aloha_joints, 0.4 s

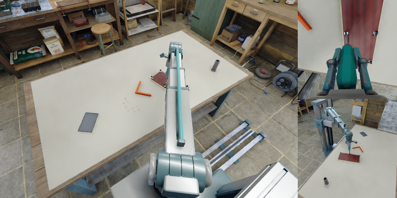R joints 38 87 125 125 4 -86 -53, 618 -432 152, 5 4 -100, 25 -97 -3, 28. Torso joints 680. Base. Camera 18 130 902, 51 -33 -79, -54 -84 0
[0.672, 1.527, 0.125, 0.125, 0.067, -1.504, -0.931, 0.29, 0.680, 0.000, 0.000, 0.000]

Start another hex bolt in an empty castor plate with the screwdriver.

[0.670, 1.532, 0.124, 0.124, 0.063, -1.512, -0.929, 0.00, 0.680, 0.000, 0.000, 0.000]
